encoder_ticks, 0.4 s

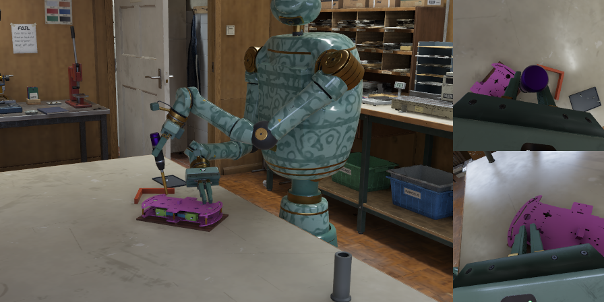R joints 9 1 -20 94 73 -78 138, 413 29 64, 21 81 -55, 97 -25 0, 9. L joints 46 -19 -45 75 37 -107 60, 524 -137 201, 48 -21 -85, -41 -91 0, 32. Torso joints 365. Base. Camera 1178 1574 626, -46 -86 -23, -88 47 1
2145,2059,1823,3119,2877,1159,3620,9,2569,1831,1537,2907,2463,835,2733,32,365,0,0,2048

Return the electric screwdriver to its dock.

2145,2058,1822,3117,2872,1158,3621,9,2566,1835,1532,2903,2460,850,2730,0,365,0,0,2048
